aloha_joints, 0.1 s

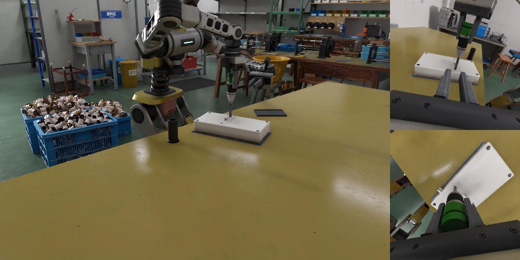R joints 123 30 -117 109 -66 73 8, 400 -103 195, 1 1 -100, 87 -49 1, 36. L joints 38 51 -49 101 -43 53 -80, 420 78 158, 0 -98 -17, -100 0 0, 18. Torso joints 349. Base. Camera 976 -1280 490, -51 78 -36, 84 54 0
[0.665, 0.896, -0.860, 1.759, -0.758, 0.934, -1.398, 0.16, 2.144, 0.529, -2.050, 1.904, -1.154, 1.266, 0.136, 0.33, 0.349, 0.000, 0.000, 0.000]

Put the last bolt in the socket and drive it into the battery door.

[0.667, 0.895, -0.860, 1.757, -0.758, 0.935, -1.397, 0.16, 2.135, 0.528, -2.057, 1.905, -1.161, 1.256, 0.147, 0.24, 0.349, 0.000, 0.000, 0.000]
